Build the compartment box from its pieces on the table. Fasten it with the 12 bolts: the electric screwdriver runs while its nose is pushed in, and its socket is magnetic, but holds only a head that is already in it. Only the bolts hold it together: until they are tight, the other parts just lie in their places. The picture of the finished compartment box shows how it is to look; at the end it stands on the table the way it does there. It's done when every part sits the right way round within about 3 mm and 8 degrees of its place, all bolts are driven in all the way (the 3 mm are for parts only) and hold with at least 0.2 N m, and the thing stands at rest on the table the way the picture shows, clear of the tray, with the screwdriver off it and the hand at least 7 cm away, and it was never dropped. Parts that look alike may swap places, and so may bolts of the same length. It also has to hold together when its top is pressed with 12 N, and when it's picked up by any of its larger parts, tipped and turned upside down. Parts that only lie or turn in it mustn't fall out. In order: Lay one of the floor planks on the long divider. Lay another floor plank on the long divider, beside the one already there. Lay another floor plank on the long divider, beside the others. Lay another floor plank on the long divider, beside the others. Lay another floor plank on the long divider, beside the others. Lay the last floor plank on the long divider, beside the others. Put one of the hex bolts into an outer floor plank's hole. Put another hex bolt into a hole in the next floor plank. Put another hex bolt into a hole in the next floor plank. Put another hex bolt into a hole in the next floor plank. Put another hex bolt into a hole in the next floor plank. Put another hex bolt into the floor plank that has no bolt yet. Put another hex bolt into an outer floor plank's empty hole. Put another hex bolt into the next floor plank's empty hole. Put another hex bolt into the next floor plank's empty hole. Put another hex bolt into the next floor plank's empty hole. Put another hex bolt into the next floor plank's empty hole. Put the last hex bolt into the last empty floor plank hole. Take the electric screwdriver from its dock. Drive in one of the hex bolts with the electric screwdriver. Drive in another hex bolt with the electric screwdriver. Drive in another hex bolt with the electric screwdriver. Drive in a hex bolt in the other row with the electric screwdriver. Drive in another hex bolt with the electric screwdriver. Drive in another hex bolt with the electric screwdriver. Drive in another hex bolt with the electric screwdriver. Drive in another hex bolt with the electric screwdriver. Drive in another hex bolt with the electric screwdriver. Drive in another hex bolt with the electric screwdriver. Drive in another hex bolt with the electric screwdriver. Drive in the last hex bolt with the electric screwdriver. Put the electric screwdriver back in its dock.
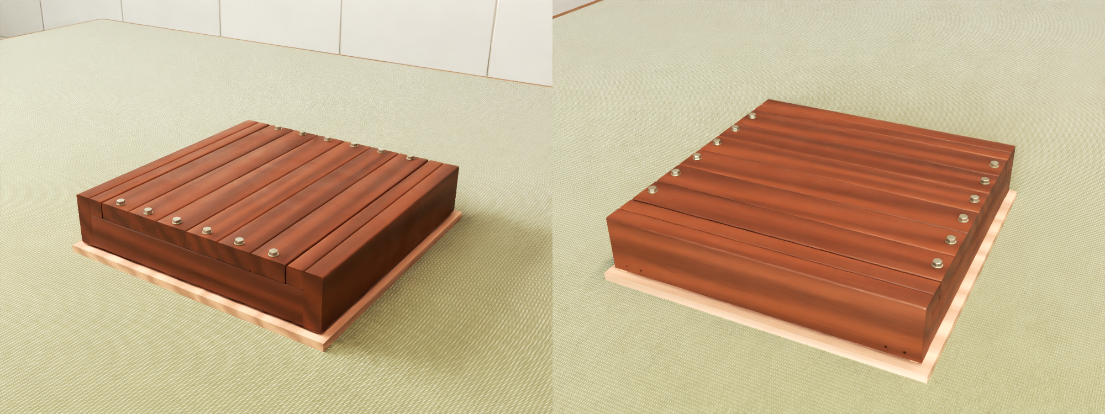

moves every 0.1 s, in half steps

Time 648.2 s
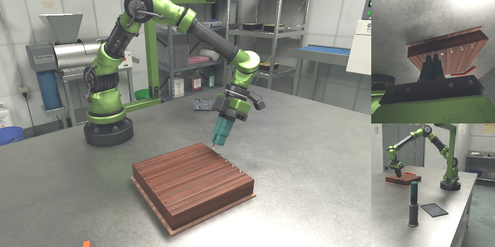C524 R521590412465589472551493414006e474500431

R499516502498500499500
R500512500
R500506500
R500504500
R500504500
